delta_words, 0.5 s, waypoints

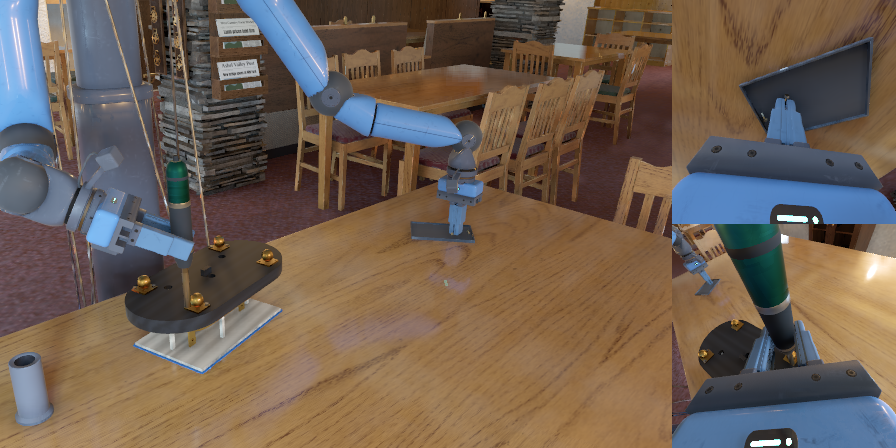R -207 365 794, 89 42 17, 18 0 -98, 30. L 307 558 1347, 1 100 -1, -82 1 57, 2. Base. Camera 573, 1 38 92, 100 -3 0

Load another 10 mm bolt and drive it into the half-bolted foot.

R right 1 down 8 away 3 tipnear 1 close 30 L down 3 away 1 tipaway 0 close 2 B500500500
